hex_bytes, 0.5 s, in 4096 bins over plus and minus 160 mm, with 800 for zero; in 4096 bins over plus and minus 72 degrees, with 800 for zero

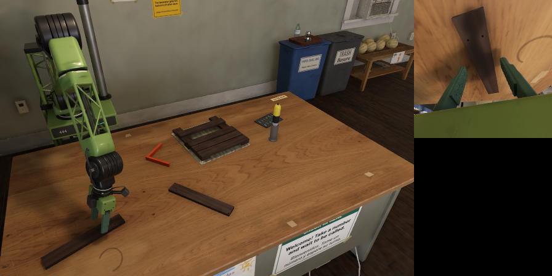R -394 834 692, -22 96 -19, 66 1 -75, 70. Base. Camera 876, 0 56 83, 100 1 0

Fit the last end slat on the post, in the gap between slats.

6D37F59637F99A37FF486800800800
